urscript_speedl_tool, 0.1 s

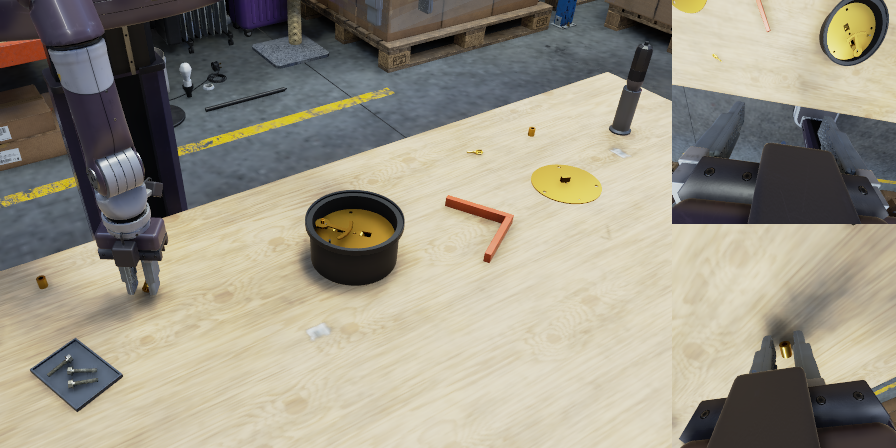R -313 731 772, -1 100 1, -100 -1 3, 25. L 108 387 1070, 0 100 0, -85 0 -52, 94. Base. Camera 1517, 0 62 79, 100 0 0

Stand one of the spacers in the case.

speedl(in_tool([0.002, -0.010, 0.021, 0.00, 0.00, 0.00]), a=5) # right
rq_move(188) # right
speedl(in_tool([0.000, 0.000, 0.000, 0.00, 0.00, 0.00]), a=5) # left
rq_move(0) # left
set_base([0.000, 0.000, 0.00])
